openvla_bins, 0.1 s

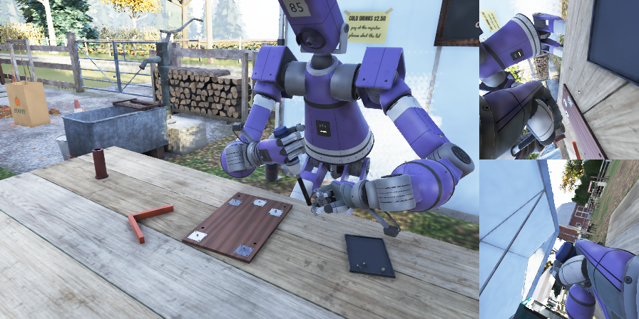R 166 -66 777, 91 -40 -12, 0 28 -96, 0, tips 35 64 103, 20 38 68, 5 37 68, -10 34 62. L 178 128 836, -88 38 30, -21 26 -94, 0, tips 18 -42 106, 19 -52 107, 6 -44 66, -10 -42 59. Base. Camera 498, 0 -94 -35

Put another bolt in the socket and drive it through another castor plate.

128 128 128 128 128 128 0 128 128 128 128 128 128 128 128 128 129 128 128 130 130 128 128 128 128 0 128 128 128 128 128 128 128 128 128 128 128 128 128 128 128
